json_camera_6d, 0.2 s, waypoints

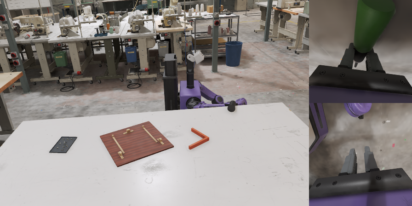R 729 189 2272, 7 90 43, 99 -11 8, 22. L 771 402 2603, 15 60 78, -98 -2 21, 31. Base. Camera 1562, -7 -90 -43
{"right": {"position": [0.729, 0.189, 2.272], "rotation": [-0.121, -0.419, 0.900, 0.990, -0.114, 0.080], "gripper": 0.022}, "left": {"position": [0.771, 0.402, 2.603], "rotation": [-0.143, 0.799, -0.585, -0.978, -0.021, 0.209], "gripper": 0.031}, "base": [0.000, 0.000, 0.000]}

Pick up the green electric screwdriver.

{"right": {"position": [0.729, 0.189, 2.272], "rotation": [-0.120, -0.418, 0.900, 0.990, -0.114, 0.079], "gripper": 0.022}, "left": {"position": [0.769, 0.369, 2.586], "rotation": [-0.141, 0.798, -0.585, -0.978, -0.021, 0.208], "gripper": 0.000}, "base": [0.000, 0.000, -0.001]}
